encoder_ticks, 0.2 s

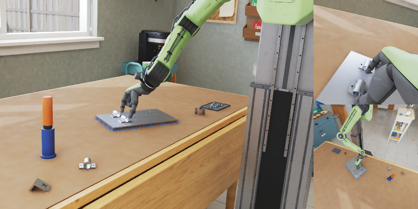R joints -40 47 100 -75 149, 189 -538 54, 26 -16 -95, -45 -89 3, 38, tips 15 10 124, 15 83 125, 6 44 74, -10 40 66. Torso joints 818. Base. Camera 1346 330 466, -82 -52 -25, -54 84 5
1595,2587,3180,1200,3748,38,15,10,124,15,83,125,6,44,74,-10,40,66,818,0,0,2048

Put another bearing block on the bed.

1584,2596,3216,1172,3759,37,15,11,124,15,82,125,6,44,74,-10,40,66,818,0,0,2048
